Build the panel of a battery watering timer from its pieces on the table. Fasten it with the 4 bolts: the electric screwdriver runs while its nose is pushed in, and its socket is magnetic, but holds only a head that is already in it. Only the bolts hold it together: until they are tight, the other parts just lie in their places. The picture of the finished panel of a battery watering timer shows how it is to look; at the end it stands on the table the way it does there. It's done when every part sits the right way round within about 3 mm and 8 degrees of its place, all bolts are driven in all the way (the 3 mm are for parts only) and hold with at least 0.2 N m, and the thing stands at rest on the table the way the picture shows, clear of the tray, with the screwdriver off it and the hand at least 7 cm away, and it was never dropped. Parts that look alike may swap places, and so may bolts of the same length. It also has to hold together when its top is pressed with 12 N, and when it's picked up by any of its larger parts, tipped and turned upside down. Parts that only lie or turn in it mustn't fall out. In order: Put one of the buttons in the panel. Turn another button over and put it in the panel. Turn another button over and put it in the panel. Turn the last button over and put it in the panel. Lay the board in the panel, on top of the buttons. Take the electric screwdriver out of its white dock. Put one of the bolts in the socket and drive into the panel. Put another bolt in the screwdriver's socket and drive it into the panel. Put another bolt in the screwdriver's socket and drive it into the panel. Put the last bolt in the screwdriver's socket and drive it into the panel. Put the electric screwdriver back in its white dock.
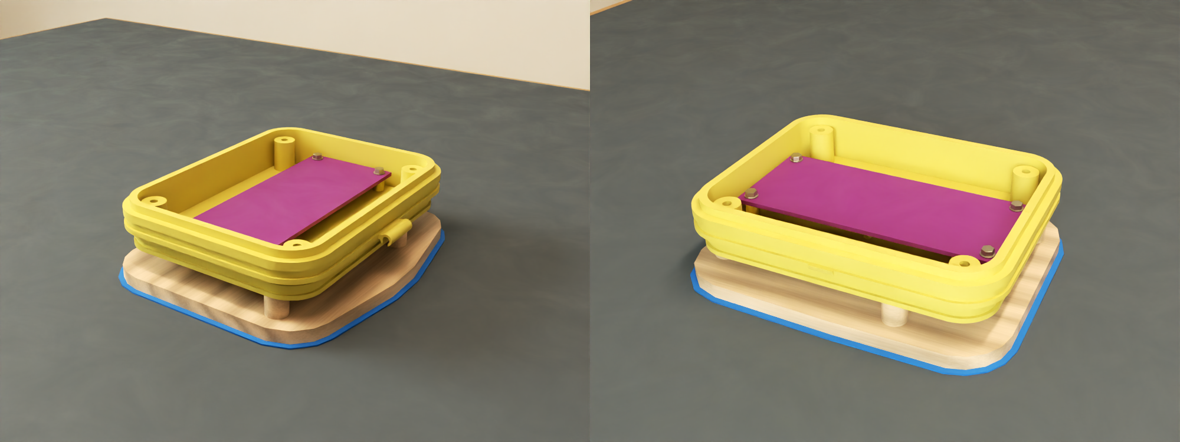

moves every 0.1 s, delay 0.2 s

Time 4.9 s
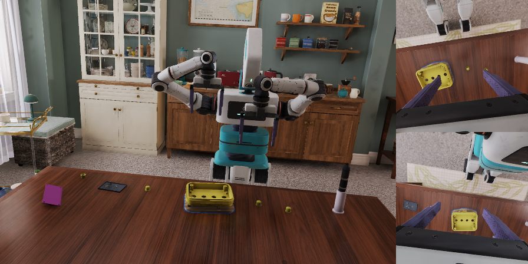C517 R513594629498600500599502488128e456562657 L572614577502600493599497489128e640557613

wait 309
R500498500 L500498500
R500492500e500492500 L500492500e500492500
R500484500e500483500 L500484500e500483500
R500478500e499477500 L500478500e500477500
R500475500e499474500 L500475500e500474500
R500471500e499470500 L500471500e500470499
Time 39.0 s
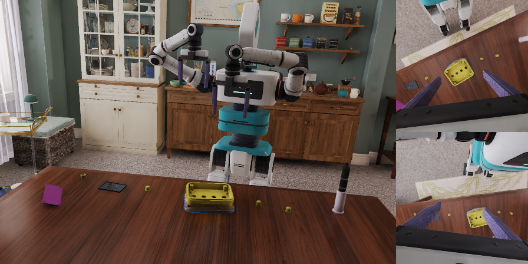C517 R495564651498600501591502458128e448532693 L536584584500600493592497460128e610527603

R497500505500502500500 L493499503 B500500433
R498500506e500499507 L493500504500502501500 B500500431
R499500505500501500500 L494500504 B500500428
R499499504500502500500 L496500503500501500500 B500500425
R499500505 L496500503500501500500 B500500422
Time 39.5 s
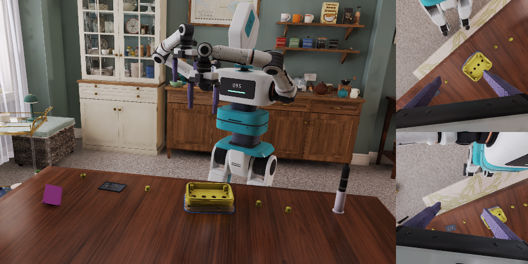C517 R485564675499600501576502435128e451532729 L506584600498600493577497436128e582528599

R499500505500501500500e502499506 L496500504500501500500 B500500420
R500500504500501500500 L497500504500501500500 B500500419
L498500503500501500500 B500500418
R500500502 L499500502 B500500416
R500499502500501500500 L499500501500501501500 B500500415
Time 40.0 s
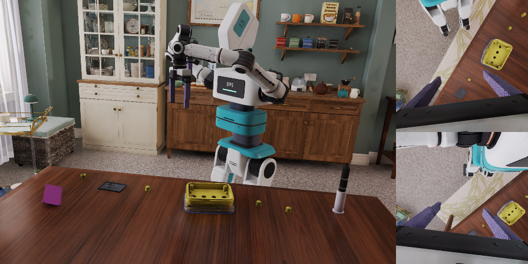C517 R482564706499600501551502414128e467532768 L478584628496600495552497415128e550528604

L499499502 B500500416
L500499501 B500500416
R500500500 B500500417
L500500499 B500500418
R500500499 L500500498 B500500419
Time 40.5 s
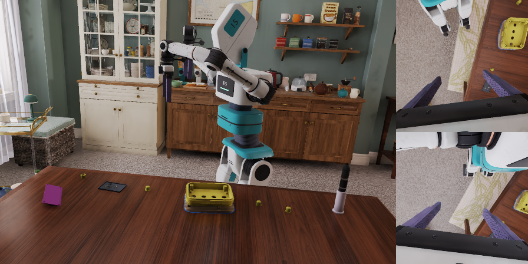C517 R490564736500600501519501402128e495532800 L460584664494600496521497402128e521528618

R500500498 L500500498500499500500 B500500420
R499500498500499500500 L501500498 B500500422
R498500498 L501500497 B500500425
R498500498500499500500 L500500496500499500500 B500500428
R498500497501499500500 L500500495 B500500430
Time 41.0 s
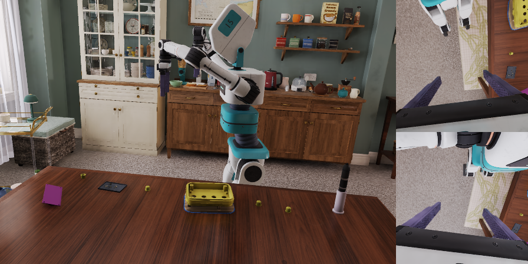C517 R505564761500600501489501401128e529532820 L455584701494600498490497400128e499528639

R497500497501499500500 L500500495500499500500 B500500434
R497500497500498500500 L499500494500498500500 B500500438
R496500496 L498500493 B500500442
R496500496500498500500e492501498 L498500493500498500500 B500500445
R495500496 L498500493 B500500450
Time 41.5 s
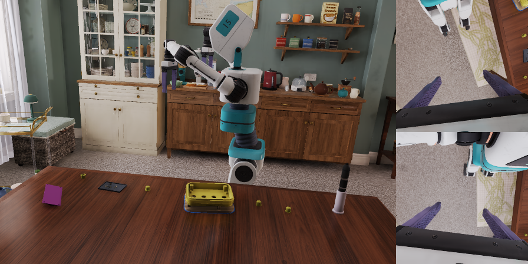C517 R522564776501600502466502406128e561531827 L459584730493600499467497406128e485528659

R495500497500498500500 L498500493501498500500 B500500455
R494499496500498500500 L497500492501498500500 B500500460
R494499496500498500500e490501498 L497500491500498500500 B500500464
R494500497500498500500 L496500491500498500500 B500500469
R494501497500498500500 L496500492500498500500 B500500475
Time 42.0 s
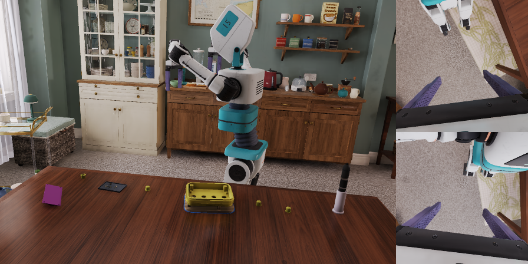C517 R534564783501600502452502412128e581531827 L465584747493600501453498412128e478528672

R493500496500497500500 L496500491500498500500 B500500481
R492500496500497500500e489501499 L496500490500497500500e499496491 B500500486
R492500496500498500500 L495500491500497500500 B500500492
R493500496500498500500 L495499491500498500500 B502500497
R494500496500498500500 L496500491500498500500 B511500500
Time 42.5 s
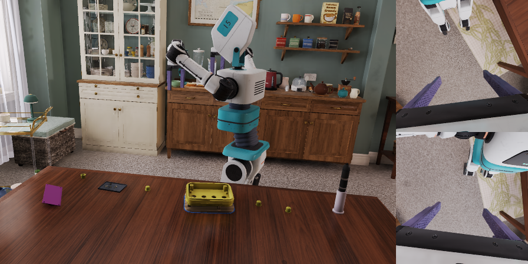C517 R538564785501600501448502414128e588531826 L467584752493600501449497414128e475527676

R494500498500498500500 L497500493500498500500 B526500500
R494501500 L496502498 B540500500
B548500499
B548500499
B539500499
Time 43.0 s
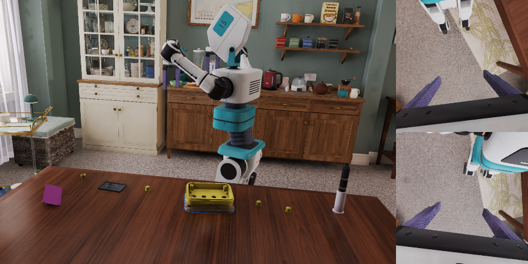C517 R527563788501600502451502413128e576531830 L457583754492600501452498412128e465527678

L501499498 B524500500
L502498498 B509500501
R502499498 L502498497 B500500504
R500499498500499500500 L501499496500499500500 B499500508
R496500498500498500500 L498500494500498500500 B502500513
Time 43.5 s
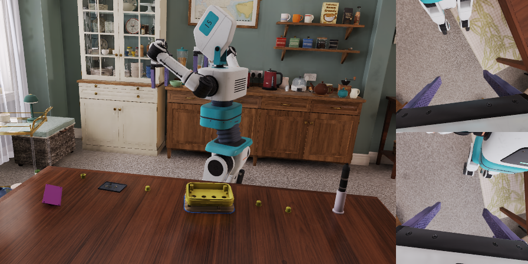C517 R511564798501600501451502413128e561531839 L441584763493600501452497413128e449527687

R492501497500498500500 L495501493500498500500 B505500519
R492500496500498500500 L495500492500498500500 B506500524
R494500495500497500500 L497500491500498500500 B507500529
R494500496 L498500490500497500500 B508500534
R493500496500498500500 L497500491 B509500539
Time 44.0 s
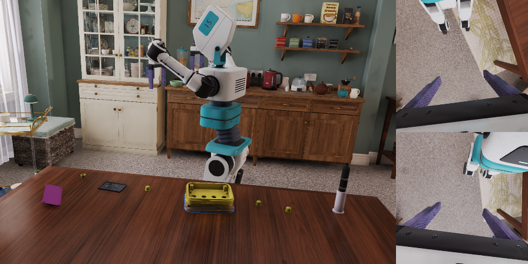C517 R503564794501600501458502409128e550530839 L436584753493600500459497409128e449527678

R494500495500498500500 L497500491500498500500 B509501543
R495500495500498500500 L498500491500498500500 B510501548
R495500495501498500500 L499499492500498500500 B511500552
R495500496500498500500 L499500493500498499500 B512500556
R496500497500498500500 L499500493499498499500 B513501560
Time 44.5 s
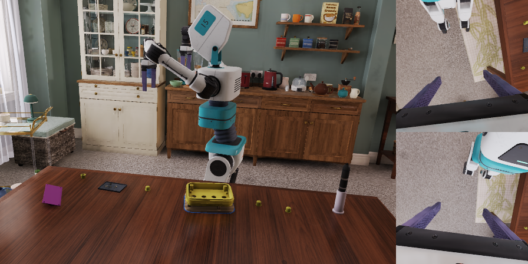C517 R484564785501600501477502403128e522529837 L426584731493600499478498402128e451527659

R497500495500498500500 L500500492499498500500 B514501563
R497500494500498500500 L501500492 B515501566
R497500496 L501500494500499500500 B515501570
R497500497500499501500 L501500495500498500500 B516501573
R498500496500498501500 L501500494 B516501575
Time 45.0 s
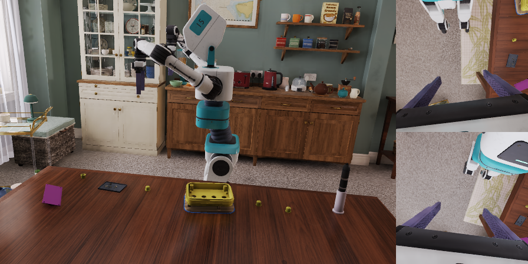C517 R460564767501600502504502400128e485529826 L419584700494600497505497400128e460527636

R499500496 L501500495500499500500 B517501577
R499500496500499500500 L502500495500499500500 B517501580
R499500496 L502500496500499500500e504497498 B518501582
R500500497500499500500 L502500497500499500500 B518502583
R500500498 L502499498 B518502583
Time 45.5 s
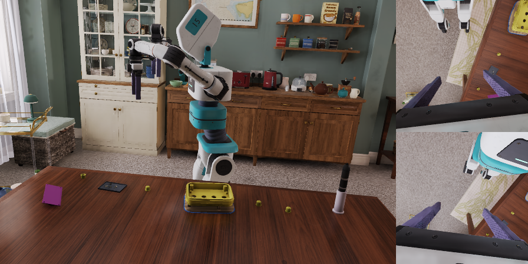C517 R438564739500600502536502407128e445529803 L421584662495600495537497407128e479527614

L501499498 B518501584
R500500499 L501500499 B518501585
L501500499500499500500 B518502585
B519502584
B519501583
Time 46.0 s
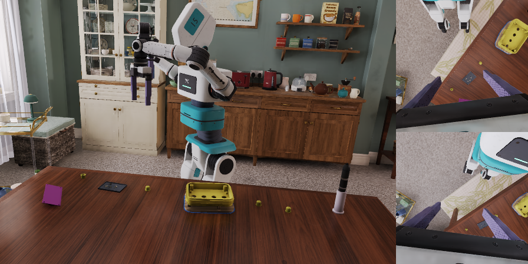C517 R427564703499600502564502423128e412528767 L435584625497600494565497424128e506526599

L499500501 B518501583
R500500502 B517501582
L499500501500501500500 B517501580
R500499501 L498500501 B517501578
R499500502500501500500 L497500501 B517502576
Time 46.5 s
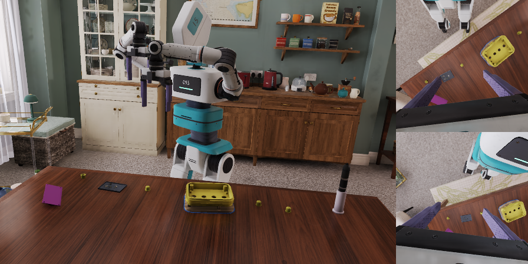C517 R427564667499600501585502448128e393529723 L459584596499600493586498449128e536526593

R498500503 L497500501500501499500 B516501574
R499500503 L497500501 B515501571
R498500503500501500500 L496500502500501500500 B515501568
R497500503 L495499501500502500500 B514501565
R497500503500502500500 L494500500 B513501561
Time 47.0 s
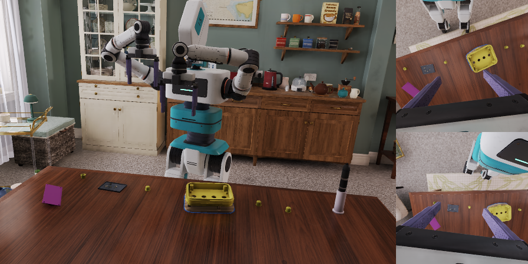C517 R436564637498600501596502474128e387529680 L487584577501600493597497475128e560527596

R496500504 L494500501500501500500 B512501557
R496499504500502500500 L493500501500502500500 B512500553
R496500504500502500500 L493500500 B511500549
R495500503 L493500500500502500500 B510500545
R495500504500502500500 L493500500 B509501541
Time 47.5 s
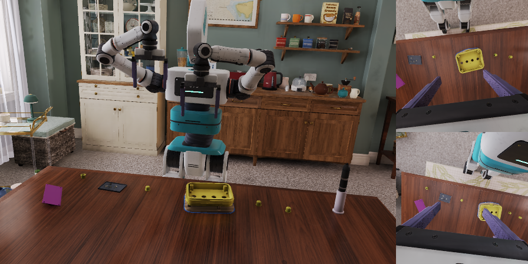C517 R448564616498600501600502493128e391529648 L509584568502600494600497494128e577527603

R496500504 L492500500499502500500 B507500536
R495500504500502500500 L492500499499502500500 B506500530
R493500504500502500500 L491499499500502500500 B506500525
R493500504500502500500 L490499499500502500500 B505500521
R494500503500502500500 L491501498500502500500 B503500516
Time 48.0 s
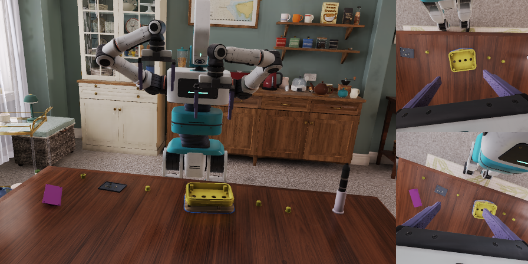C517 R456564606498600500600502505128e396530628 L523584565503600494600497506128e585527609

R494500504500503500500 L492500499500502500500 B502500511
R493500504500503500500 L491499499500503500500
R493500503500502500500 L490500499500503500500
R494500503500502500500 L491501499
R497500503 L495500499500501500500
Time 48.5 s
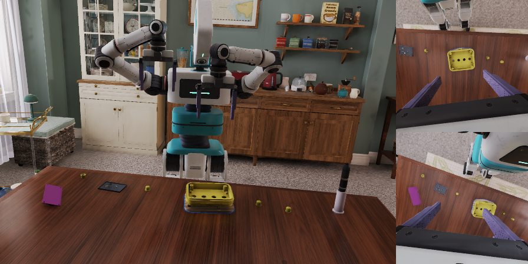C517 R457564604498600500600502506128e396531623 L524583564503600494600498507128e585527610

R499500501
R500500500 L500500500
hold
hold
L499500500
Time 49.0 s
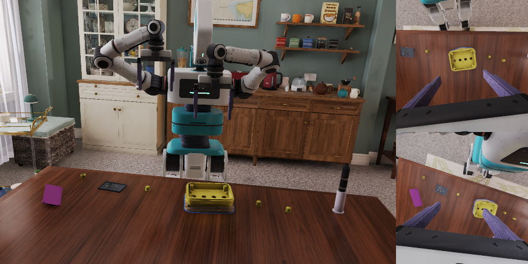C517 R455564605498600500600502504128e395532624 L522584563503600494600497505128e582527609

R500500500
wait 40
R498503500500502500460 L503503500500499500460
R491510502500508500460e490503510 L508511500500497500460
R483518503500515500460 L515522500500495500460
R475525503500521500500 L523531501500492500500
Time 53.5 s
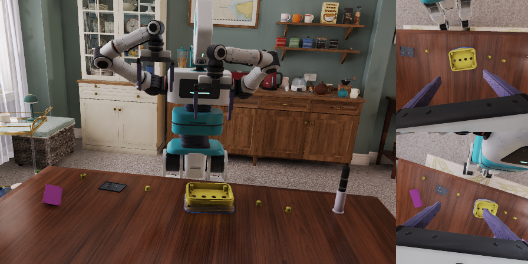C517 R454565605498600500600502501128e394532624 L522585563503600494600498506128e583528609

R469531503500526500460 L529537501500490500460
R467534503500528500460 L531541501500489500460
R467536504500529500460 L531541502500489500469e527514506
R468536505500529500460 L532539502500490500500
R467535506500529501473 L532538502500490500500
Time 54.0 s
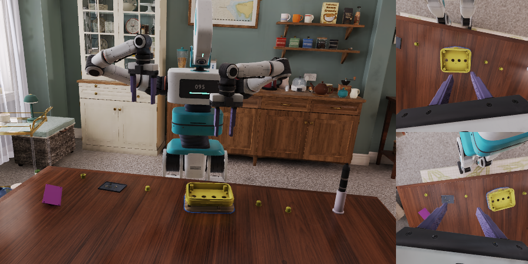C517 R440581608499600501590501457080e381543635 L537604564504600494597497523043e596535610

R467534505500529501500 L530540501501489500500
R466534504500529500500 L530540500501489500500
R464534503500529500500 L532540500500489500500e519515507
R465534503500529501500 L533541502500489499500
R467535504500529501500 L532541503500490499500
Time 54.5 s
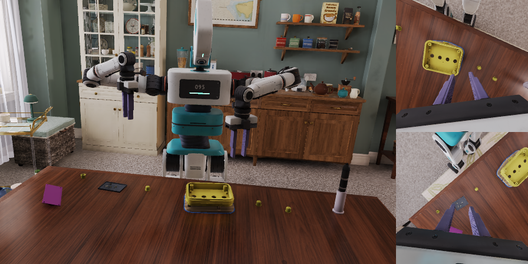C517 R422601612500600501553501415042e371560653 L555626564505600496590497543042e609544613

R467536505500529501500 L531540502499490500500
R466536506500529500500e501523535 L531538503499489500500
R466535506500528500500 L531539503500490500500e512516508
R465535505500529501500e504516530 L528541501500491500500
R465535504500529501500 L523540499500493500500
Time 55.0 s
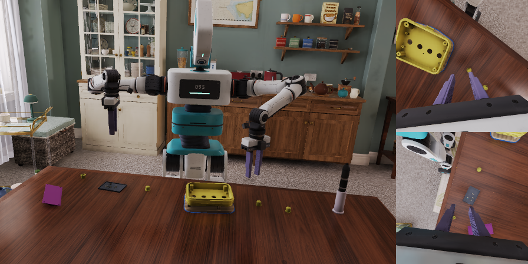C517 R405621615501600502499502400042e369573674 L573649566506600497580497560042e619554618

R467534503500529501500 L515537500500495500500
R467533503499529501500e505507520 L508530499499497499500
R465534505499529501500 L503524499
R463534506500529500500 L500516499
R463535506500529500500e504505512 L499508500500500500500
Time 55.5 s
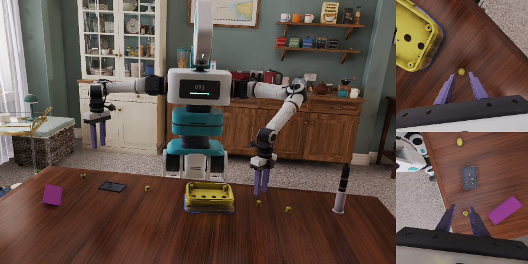C517 R388640617501600501446502416042e372579687 L583668566507600498573497568042e621563619

R466536505499527501500
R471535503499524501500
R477534501500519501500e500503497
R486532500500512501500 Le502503502
R493528500499506501500e499499495
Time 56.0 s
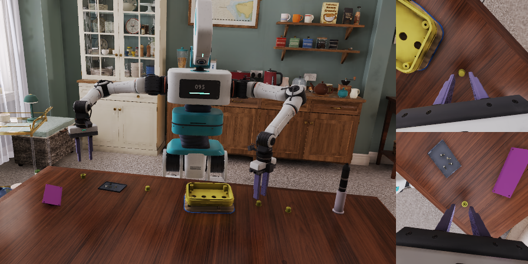C517 R370659619502600501412502453042e373580692 L583671566507600497573497568042e620565617

R498521500e497490494 Le502502501
R500513499
R501507500
L500499500
hold
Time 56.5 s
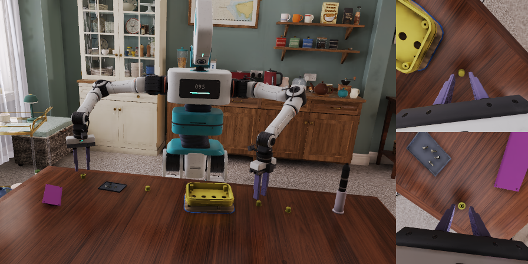C517 R367671619501600501408501461042e372579689 L583671566507600497573497568042e621566618

hold
hold
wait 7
R500504499500499500500e498494496 L500505500
R501509499500496500500 L499512501
R501511499500495500500 L499516501
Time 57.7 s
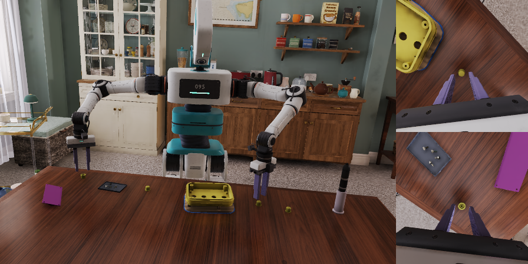C517 R367672618501600500408501461042e372579689 L583671566507600497573497568042e621566618

R500511499e498493492 L499514500
R500511500 L500511500
R500510500 L500510499
R501506499e498496495 L500507500
hold
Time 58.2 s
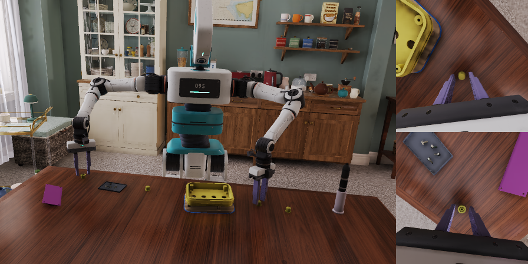C517 R368678618501600501410501456042e371576684 L582679566507600497573497568042e619569616

R500500500
R500499500500500500479 L500499500500500500474
hold
R500500500
hold
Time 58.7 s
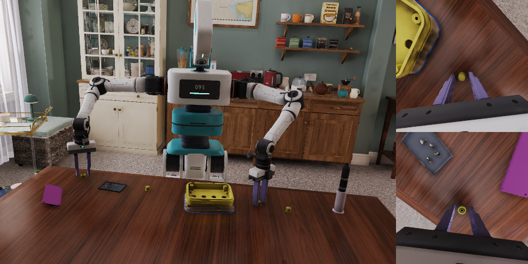C517 R368679618501600500410501456042e370575683 L582680566507600497573497568042e619571616

hold
hold
L500500500500500500495
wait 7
R500498500
R500488500
R501477499e501495508
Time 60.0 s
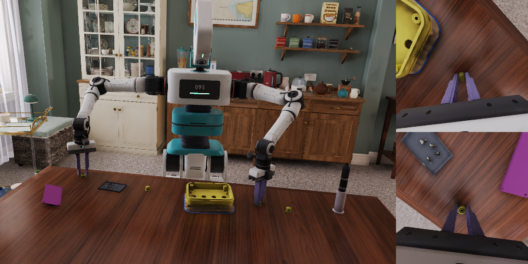C517 R368679618501600501410501456025e370575683 L582680566507600497573497568020e619571616

R504468498500499500500
R511466495500497499500
R525474486501494499500
R537486479501491500500
R543495477500490500500
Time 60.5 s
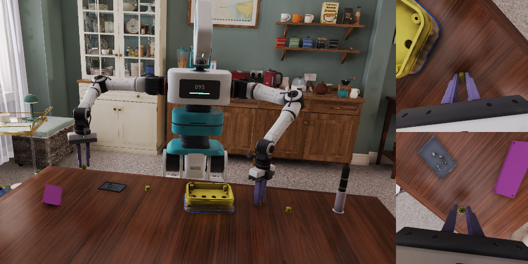C517 R371664616502600500412502453025e371573688 L582680566507600497573497568020e619571616

R544498478500489500500
R542498478500489500500 L500500500
R541498476500489499500
R543498476500489499500
R545499476500489499500
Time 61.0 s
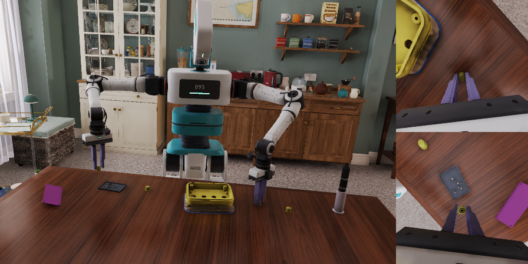C517 R394661604501600501423501437025e369571672 L582680566507600497573497568020e619571616

R545499477499489500500e508492455
R545497478499490500500
R546496479500490499500e515492454
R547496480500489499500 Le502502501
R547496481500489499500e521494457
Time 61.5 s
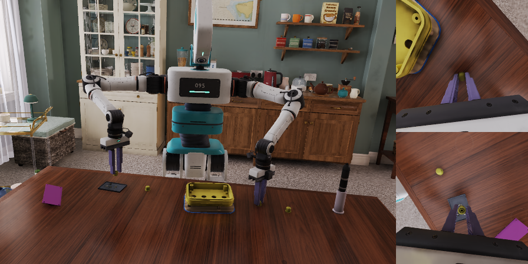C517 R418660591501600501437501422025e372568647 L582680566507600498573497568020e618570616

R545497484500489500500 Le502501501
R547498483499489500500e527493459
R549500485500489499500 Le502502501
R551498487500489499500e534495463
R552498492500489500500
